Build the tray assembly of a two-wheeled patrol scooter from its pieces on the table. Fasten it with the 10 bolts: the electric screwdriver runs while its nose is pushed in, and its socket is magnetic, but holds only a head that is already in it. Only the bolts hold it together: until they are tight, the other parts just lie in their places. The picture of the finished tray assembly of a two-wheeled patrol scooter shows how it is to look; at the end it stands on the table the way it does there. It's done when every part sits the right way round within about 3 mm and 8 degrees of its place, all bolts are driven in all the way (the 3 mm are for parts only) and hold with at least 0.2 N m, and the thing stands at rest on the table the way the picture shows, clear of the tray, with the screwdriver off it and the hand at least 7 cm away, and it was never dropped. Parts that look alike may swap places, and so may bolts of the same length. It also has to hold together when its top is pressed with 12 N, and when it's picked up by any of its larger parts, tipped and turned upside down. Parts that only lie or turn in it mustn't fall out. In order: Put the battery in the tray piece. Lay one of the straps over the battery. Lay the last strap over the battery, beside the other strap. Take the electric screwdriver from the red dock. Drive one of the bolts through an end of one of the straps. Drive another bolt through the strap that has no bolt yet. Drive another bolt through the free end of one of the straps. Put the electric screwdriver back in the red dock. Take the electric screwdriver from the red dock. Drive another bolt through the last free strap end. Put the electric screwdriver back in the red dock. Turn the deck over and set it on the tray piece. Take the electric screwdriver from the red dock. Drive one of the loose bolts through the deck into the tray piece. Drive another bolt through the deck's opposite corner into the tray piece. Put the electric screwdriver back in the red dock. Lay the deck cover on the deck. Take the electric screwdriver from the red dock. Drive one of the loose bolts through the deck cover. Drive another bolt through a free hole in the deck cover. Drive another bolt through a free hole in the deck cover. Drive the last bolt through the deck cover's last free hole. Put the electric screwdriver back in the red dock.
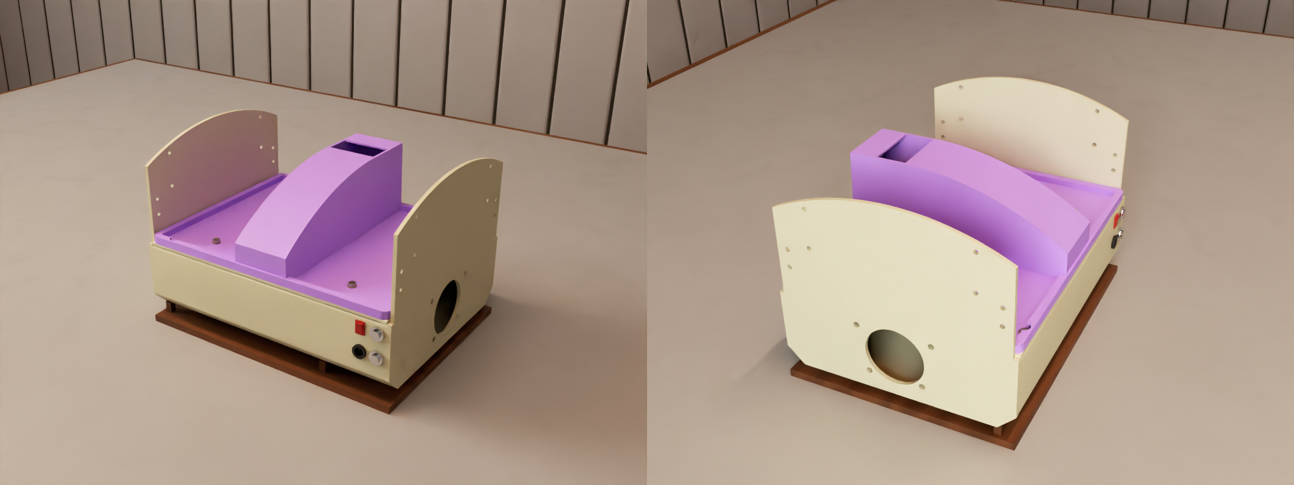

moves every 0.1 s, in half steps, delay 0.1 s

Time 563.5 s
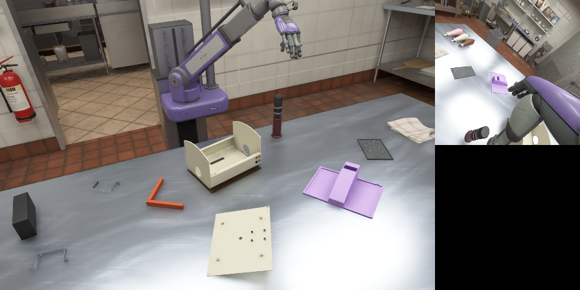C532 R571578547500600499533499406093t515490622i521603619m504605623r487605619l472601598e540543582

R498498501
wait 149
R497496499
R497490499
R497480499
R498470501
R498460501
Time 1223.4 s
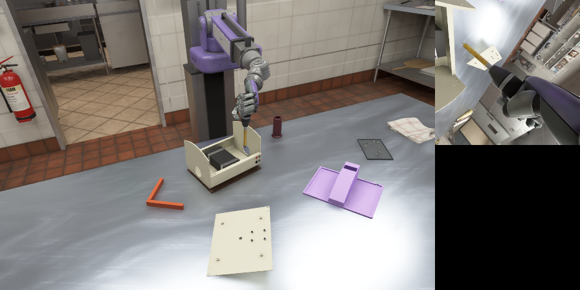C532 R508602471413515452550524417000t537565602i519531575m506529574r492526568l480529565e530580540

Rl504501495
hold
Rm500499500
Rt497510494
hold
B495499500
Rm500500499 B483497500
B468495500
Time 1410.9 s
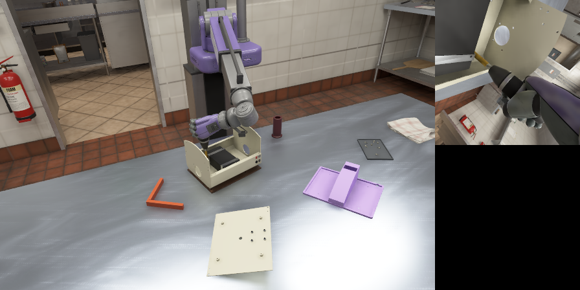C532 R472631501438519576428526435000t537565602i519531575m506529574r491526568l481528564e518603505

hold
hold
R500504500m500500499
hold
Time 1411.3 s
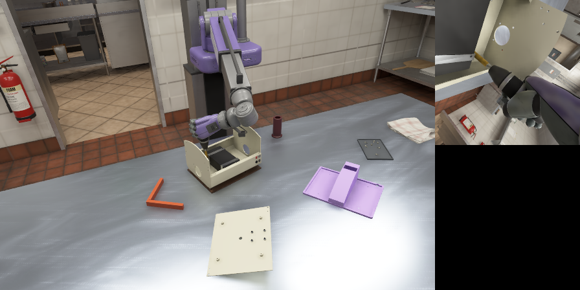C532 R472631501438520576428526435000t537565602i519531575m506529574r492526568l481528564e518603505

R500502500
hold
Rm499499499
hold
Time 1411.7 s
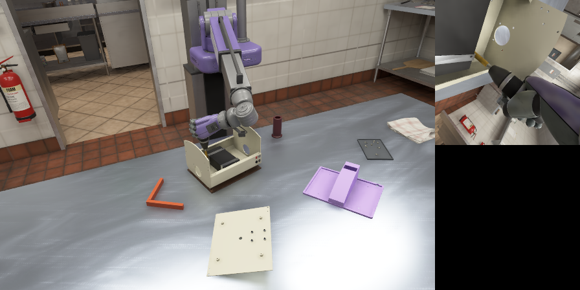C532 R472631501438520576428526435000t537565602i519531575m506529574r492526568l481528564e518603505

R500504500
hold
R500502500
hold
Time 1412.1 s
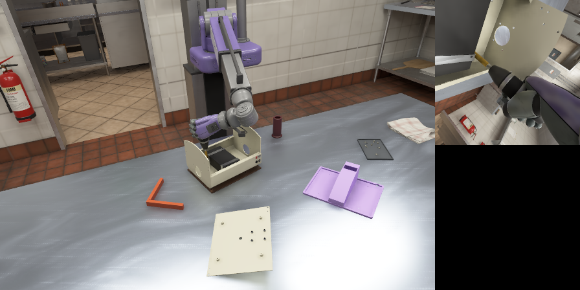C532 R472632501438520576428526435000t537565602i519531575m505529574r492526568l481528564e518604505

hold
R500504500m501500498r501503485
hold
hold
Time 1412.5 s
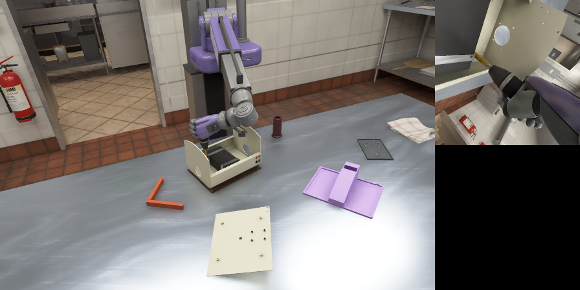C532 R472631501438520576428526435000t537565602i519531575m505529574r492526568l481528564e518604505

R500502500
hold
hold
Rr500503485
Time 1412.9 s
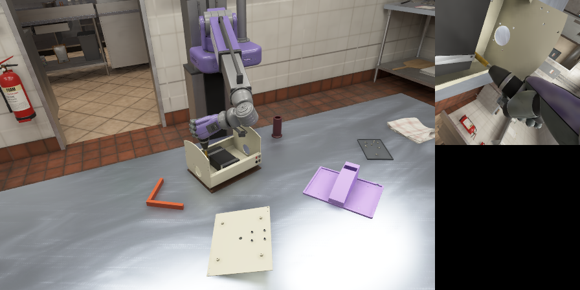C532 R472631501438520576428526435000t537565602i519531575m506529574r492526568l481528564e518604505

hold
hold
hold
Rm500501499
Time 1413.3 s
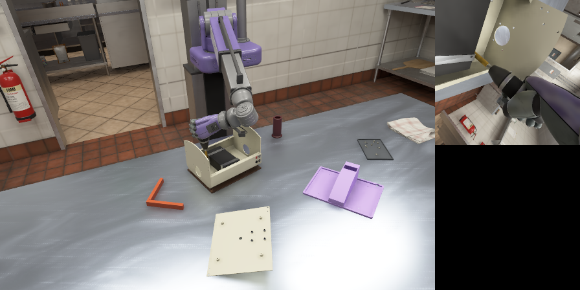C532 R472631501438520576428526435000t537565602i519531575m506529574r492526568l481528564e518604505

hold
hold
R500500500r499503485
R500494500
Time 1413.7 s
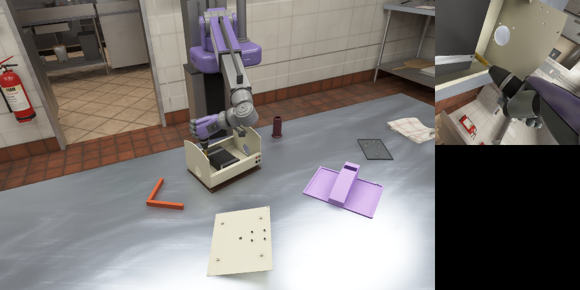C532 R472631501438520576428526435000t537565602i519531575m506529574r492526568l481528564e518604505

R500492500
Rm499500499
hold
R500498500
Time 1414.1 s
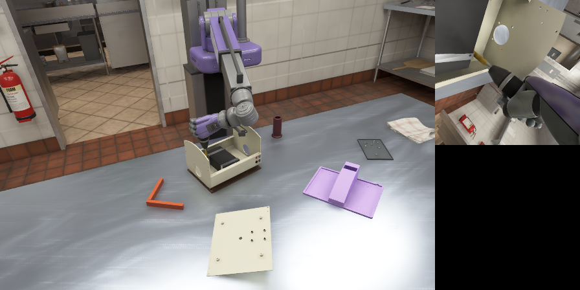C532 R472631501438519576428526436000t537565602i519531575m505529574r491526568l481528564e519603505

Rm500499499
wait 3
Rm501500498
hold
hold
Rr500503484
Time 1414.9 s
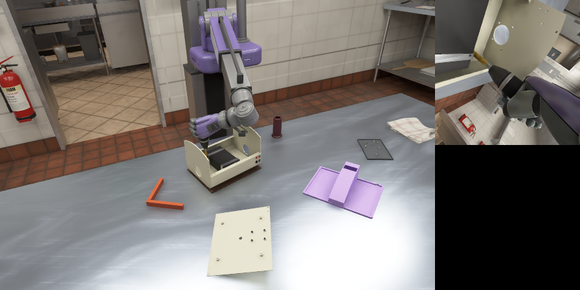C532 R472630501438518577428526436000t537565602i519531575m506529574r492526568l481528564e519603504

hold
R500494500
R500490500
R498486501
R496482499m500500499
R493478498
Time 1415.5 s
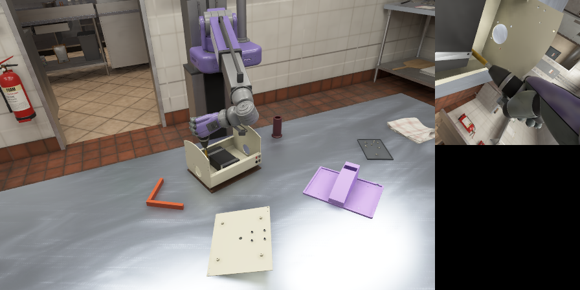C532 R472628501438518577428526436000t537565602i519531575m506529574r492526568l481528564e518601504

R490476495
R490476495
R492478494
R493484498
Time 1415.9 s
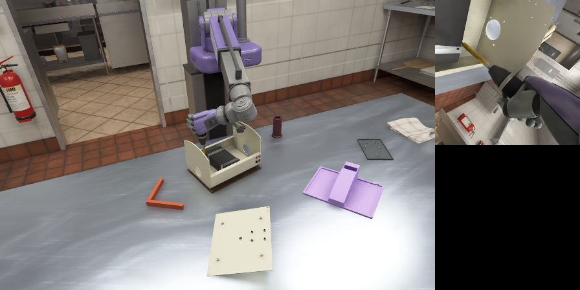C532 R471624500438518577428526436000t537565602i519531575m506529574r492526568l481528564e517598503

hold
R498496501
hold
Rm499500499
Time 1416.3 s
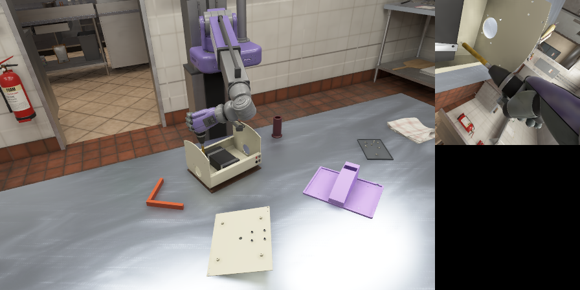C532 R470623499438518577428526436000t537565602i519531575m506529574r492526568l481528564e517597503

hold
hold
hold
hold
hold
Rm501500499
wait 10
